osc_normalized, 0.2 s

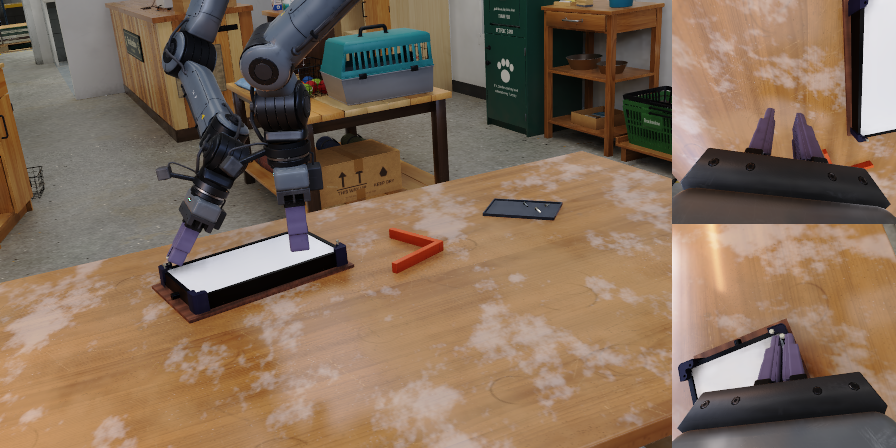R 424 3 56, 56 -15 -82, -27 -96 -1, 6. L 346 324 153, 0 0 -100, -49 -87 0, 28. Base. Camera 910 1292 583, -51 -78 -35, -81 58 -10

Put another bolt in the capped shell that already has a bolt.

[0.002, -0.001, -0.005, 0.000, 0.000, 0.000, 0.92, 0.000, 0.000, 0.000, 0.000, 0.000, 0.000, 0.41, 0.000, 0.000, 0.000]
